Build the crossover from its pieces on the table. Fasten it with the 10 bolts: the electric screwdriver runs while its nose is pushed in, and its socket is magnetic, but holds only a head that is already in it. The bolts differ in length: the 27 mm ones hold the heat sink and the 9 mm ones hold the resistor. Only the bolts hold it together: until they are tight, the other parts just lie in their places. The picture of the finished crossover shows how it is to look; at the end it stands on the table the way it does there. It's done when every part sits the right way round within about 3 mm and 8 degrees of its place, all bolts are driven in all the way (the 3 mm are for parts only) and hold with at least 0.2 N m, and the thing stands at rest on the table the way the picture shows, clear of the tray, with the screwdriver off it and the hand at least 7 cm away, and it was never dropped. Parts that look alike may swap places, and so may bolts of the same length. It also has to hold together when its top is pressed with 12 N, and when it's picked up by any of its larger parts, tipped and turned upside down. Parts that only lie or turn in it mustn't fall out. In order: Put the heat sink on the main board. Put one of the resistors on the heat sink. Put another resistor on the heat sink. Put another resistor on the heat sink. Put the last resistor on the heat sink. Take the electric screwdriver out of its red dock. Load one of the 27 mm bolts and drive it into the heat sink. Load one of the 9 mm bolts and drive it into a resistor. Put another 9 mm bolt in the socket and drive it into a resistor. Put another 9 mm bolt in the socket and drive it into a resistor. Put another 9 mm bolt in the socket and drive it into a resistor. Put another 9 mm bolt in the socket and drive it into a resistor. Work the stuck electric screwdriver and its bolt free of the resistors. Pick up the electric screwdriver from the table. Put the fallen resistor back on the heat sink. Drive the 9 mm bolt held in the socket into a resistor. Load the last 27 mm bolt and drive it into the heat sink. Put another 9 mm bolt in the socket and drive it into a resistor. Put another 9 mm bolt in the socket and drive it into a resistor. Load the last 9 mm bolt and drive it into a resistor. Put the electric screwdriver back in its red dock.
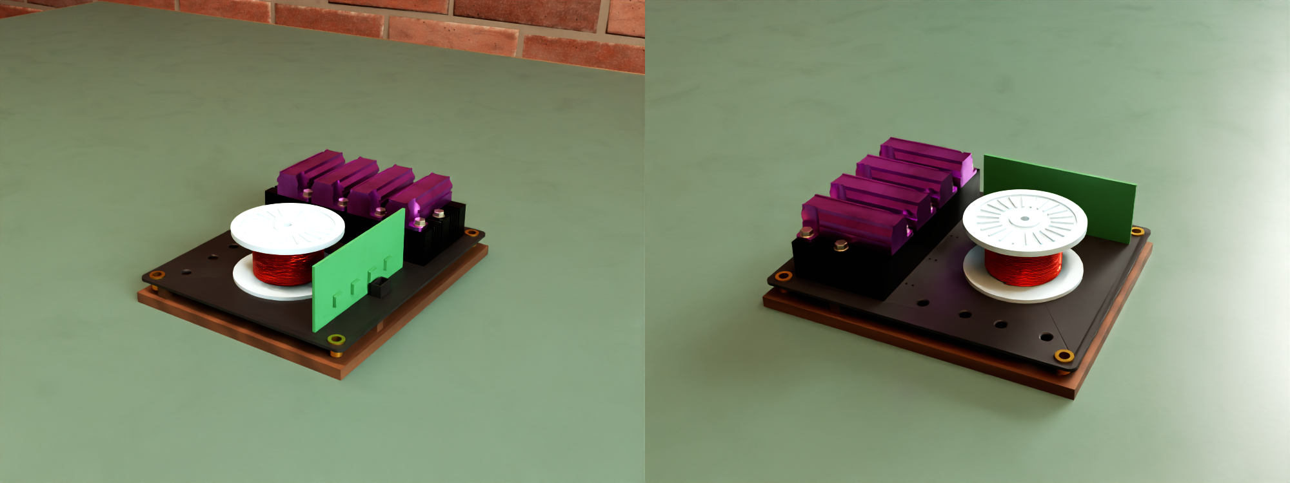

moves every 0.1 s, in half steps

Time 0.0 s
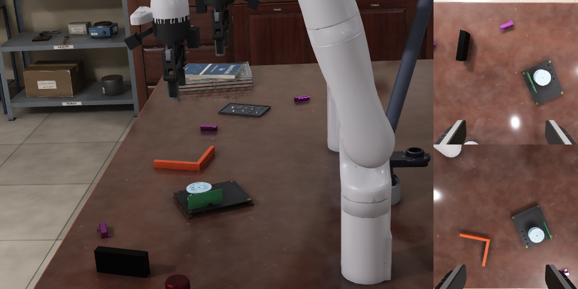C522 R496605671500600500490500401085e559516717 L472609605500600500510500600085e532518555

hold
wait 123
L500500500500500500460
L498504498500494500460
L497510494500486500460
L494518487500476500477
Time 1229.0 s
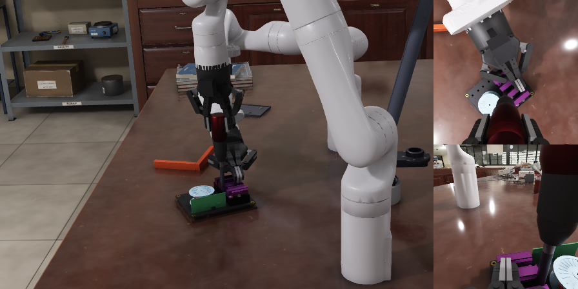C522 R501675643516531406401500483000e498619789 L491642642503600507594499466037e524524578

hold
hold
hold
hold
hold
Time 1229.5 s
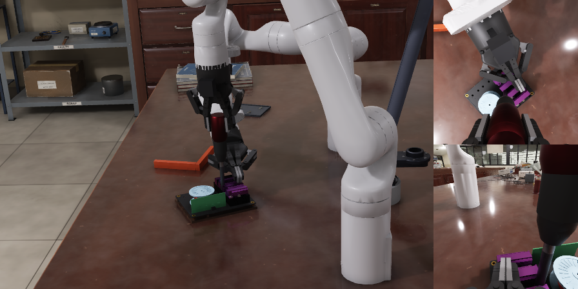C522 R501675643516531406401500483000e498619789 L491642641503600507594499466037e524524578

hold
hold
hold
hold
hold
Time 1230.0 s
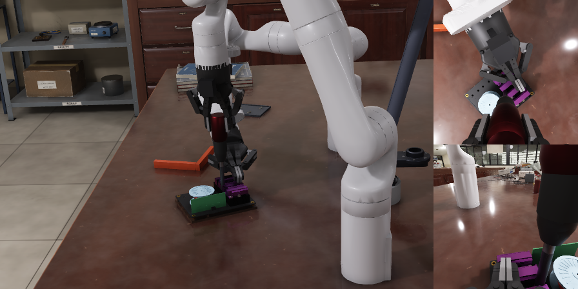C522 R501675643516531406401500483000e498619789 L491642641503600507594499466037e524524578

hold
hold
hold
hold
hold
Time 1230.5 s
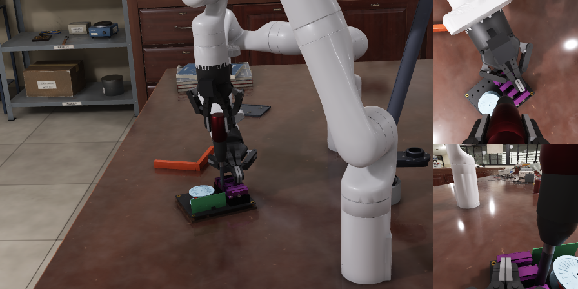C522 R501675643516531406401500483000e498619789 L491642642503600507594499466037e524524578

hold
hold
hold
hold
hold
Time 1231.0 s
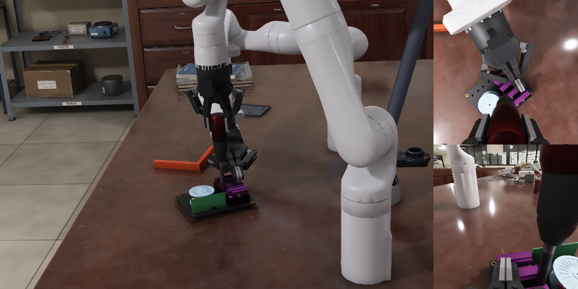C522 R501675643516531406401500483000e498619789 L491642642504600507594499466037e524524578

hold
hold
hold
hold
hold
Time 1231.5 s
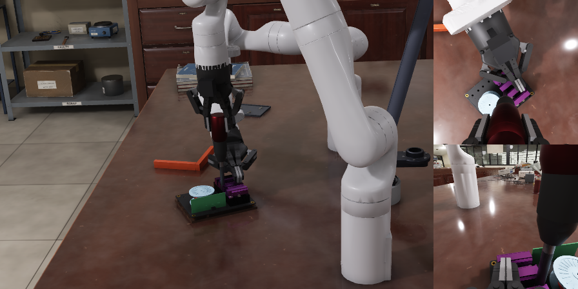C522 R501675643516531406401500483000e498619789 L491642641503600507594499466037e524524578

hold
hold
hold
L494496499
R497534505 L491496497498500502500
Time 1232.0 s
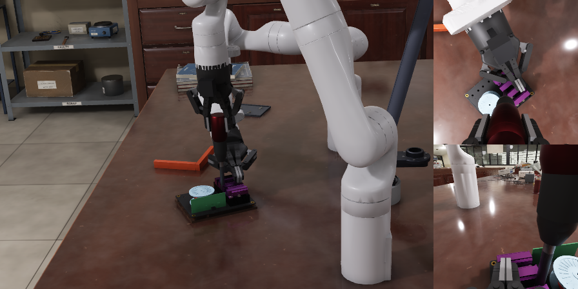C522 R501675643516531406401500483000e498619789 L491642642504600506594499466037e524524578

R496536503 L490496498
R496538503 L488498498498498502500
L488498498498498500500
R496540503 L485498496
hold
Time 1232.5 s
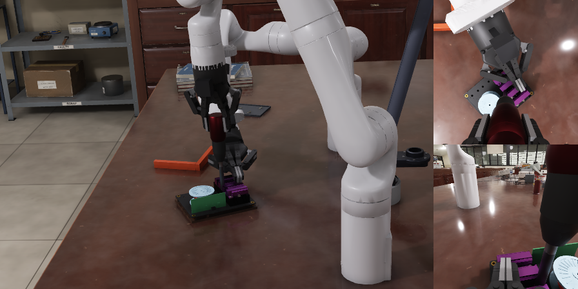C522 R501675643516530406401499483000e498619789 L490642642506600506594497466037e522524579

L487498496498500502500
hold
hold
hold
hold
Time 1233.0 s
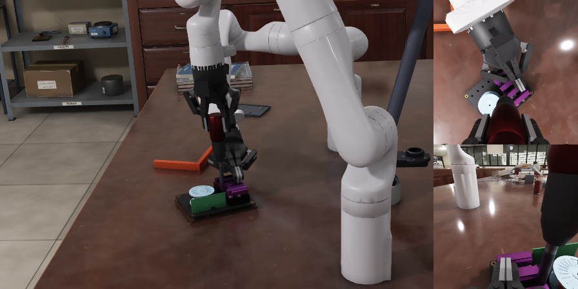C522 R501675643516530406401499483000e498620789 L490642642506600506594496465037e522525579

hold
hold
hold
hold
hold
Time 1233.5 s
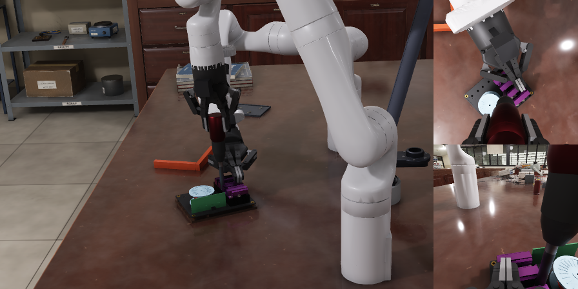C522 R501675643516530406401499483000e498620789 L490642642506600506594496465037e522525579

hold
hold
hold
hold
hold
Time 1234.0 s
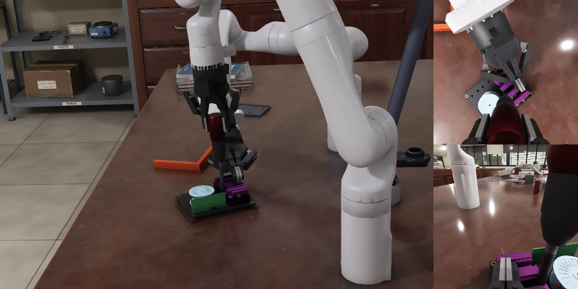C522 R501675643516530406401499483000e498620789 L490642642506600506594496465037e522525579

hold
hold
hold
hold
hold
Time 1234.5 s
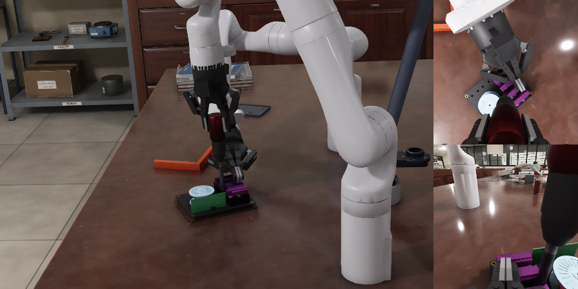C522 R501675643516530406401499483000e498620789 L490642642506600506594496465037e522525579

hold
hold
hold
hold
hold
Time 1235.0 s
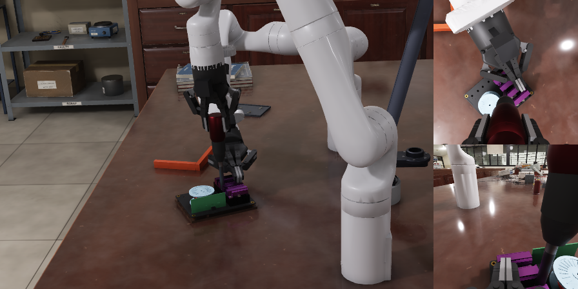C522 R501675643516530406401499483000e498620789 L490642642506600506594496465037e522525579

hold
hold
hold
hold
hold
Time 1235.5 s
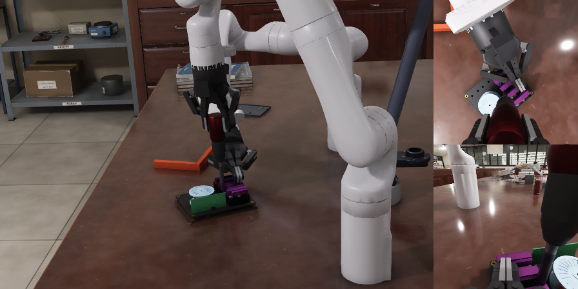C522 R501675643516530406401499483000e498620789 L490642642506600506594496465037e522525579

hold
hold
hold
hold
hold
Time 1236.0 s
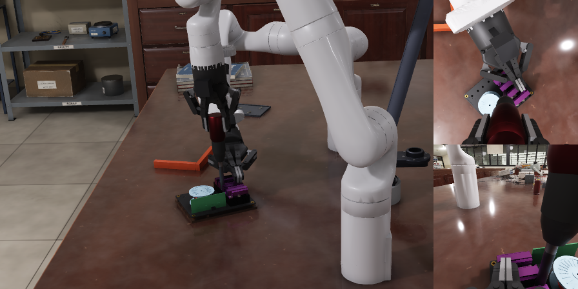C522 R501675643516530406401499483000e498620789 L490642642506600506594496465037e522525579

hold
hold
hold
R498540502 L487498496498498502500
R500542502 L485498496498498500500
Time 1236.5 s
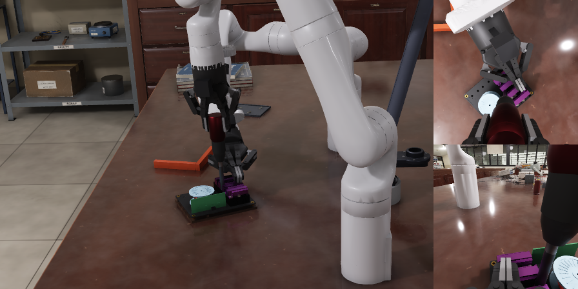C522 R501675643516530406401499483000e498620789 L490642642506600506594496465037e522525579

L481498497498498498500
R502542502 L479498497498500498500
L477498497497500496500
R504544501 L475498498497498496500
L475498498
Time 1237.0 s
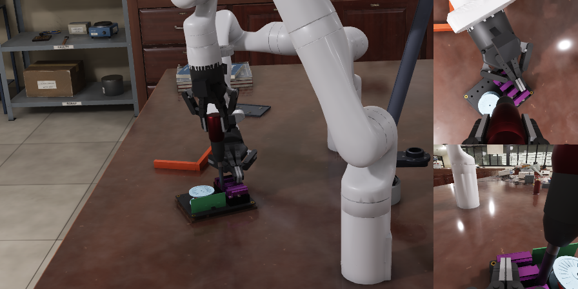C522 R501675643515530406401499483000e498620790 L489642642508600506593494465037e520525579

L475498498
hold
hold
hold
hold
